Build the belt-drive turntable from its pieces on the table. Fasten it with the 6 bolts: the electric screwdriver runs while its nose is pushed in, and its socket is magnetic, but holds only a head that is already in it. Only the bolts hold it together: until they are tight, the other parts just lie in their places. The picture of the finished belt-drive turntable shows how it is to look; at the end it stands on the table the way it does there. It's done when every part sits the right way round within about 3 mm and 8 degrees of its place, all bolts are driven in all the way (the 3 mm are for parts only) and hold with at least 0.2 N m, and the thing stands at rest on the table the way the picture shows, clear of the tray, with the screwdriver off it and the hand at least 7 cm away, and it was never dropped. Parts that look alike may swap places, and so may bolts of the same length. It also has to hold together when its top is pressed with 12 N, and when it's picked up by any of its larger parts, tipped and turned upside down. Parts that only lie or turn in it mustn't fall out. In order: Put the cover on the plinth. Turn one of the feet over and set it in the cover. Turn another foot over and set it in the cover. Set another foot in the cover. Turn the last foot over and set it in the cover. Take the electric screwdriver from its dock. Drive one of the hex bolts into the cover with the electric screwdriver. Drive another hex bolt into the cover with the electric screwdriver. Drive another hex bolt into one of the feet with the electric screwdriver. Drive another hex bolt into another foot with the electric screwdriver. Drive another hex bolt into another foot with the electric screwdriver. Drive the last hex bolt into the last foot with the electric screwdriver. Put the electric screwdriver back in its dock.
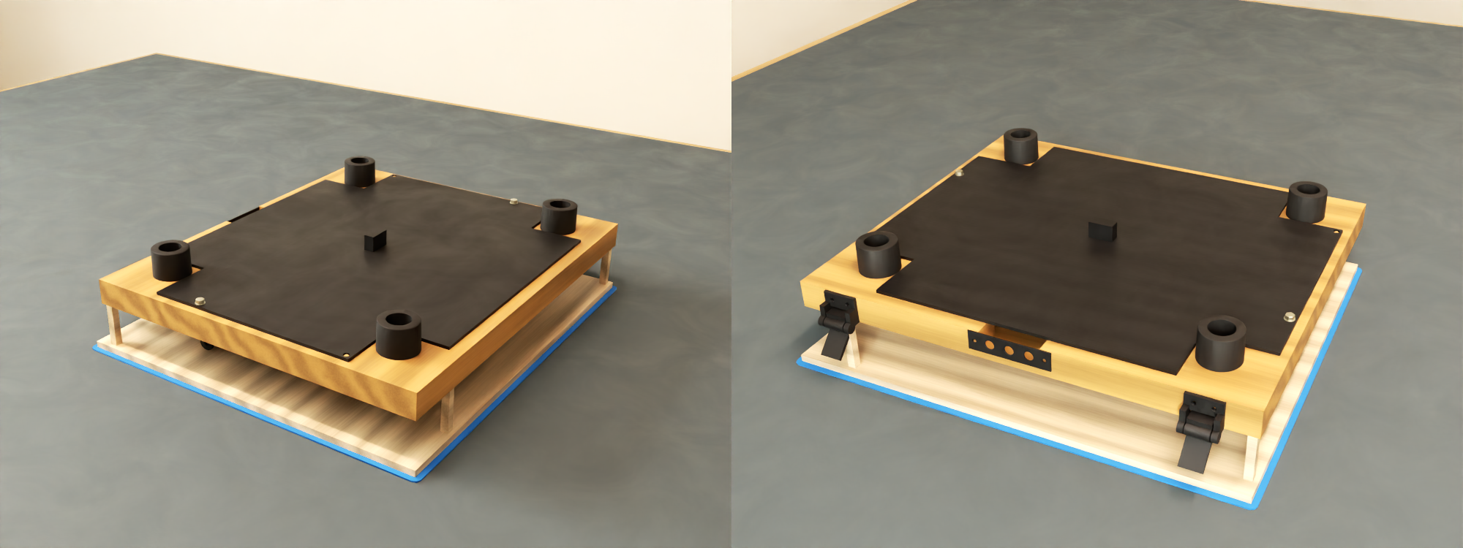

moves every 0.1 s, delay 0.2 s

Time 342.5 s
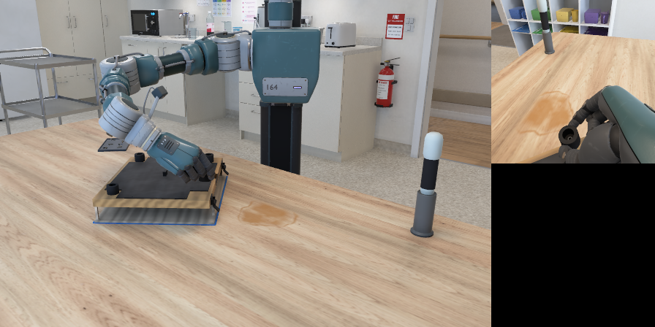C519 R474593499546575547573498432012t515528624i515566625m506545563r490543556l478541551e419547569

R498502500
hold
hold
hold
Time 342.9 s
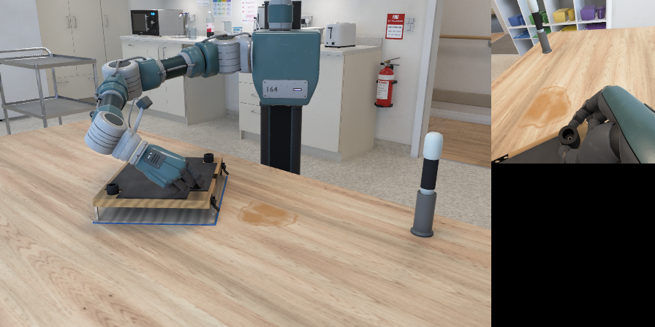C519 R471596498549571551572500431012t515528624i515566625m506545563r490543556l478541551e420548568

R501500501
Rt502509498
hold
Ri501492498
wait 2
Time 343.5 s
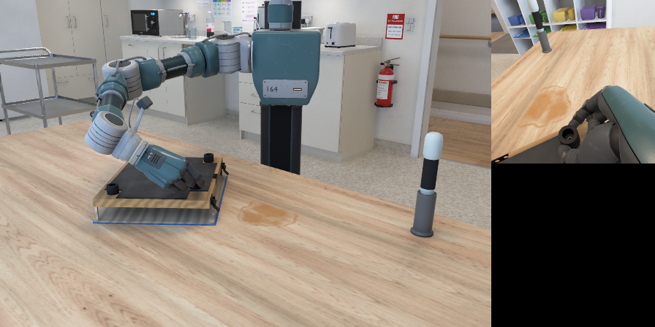C519 R471596498549571551572500431012t516528624i515566625m506545563r490543556l478541551e420548568

hold
hold
Rt500509497
hold
Rt500509498
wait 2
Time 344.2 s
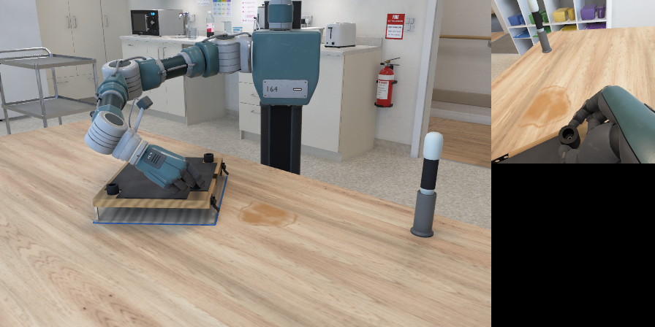C519 R471596498549571551572500431012t515528624i515566625m506545563r490543556l478541551e420548568

hold
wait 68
R499503500500500494500
R496508500500500488500e506523499
R496511500500501489500
